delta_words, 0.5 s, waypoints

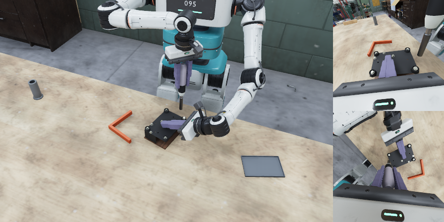R 57 692 893, -1 100 1, -93 0 -37, 30. L -12 852 827, -75 45 48, 54 1 84, 0. Base. Camera 918, 0 68 73, 100 1 0

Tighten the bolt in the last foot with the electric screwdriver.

R right 9 down 6 near 23 tipaway 0 close 29 L right 2 down 9 away 1 tipright 1 B500500500
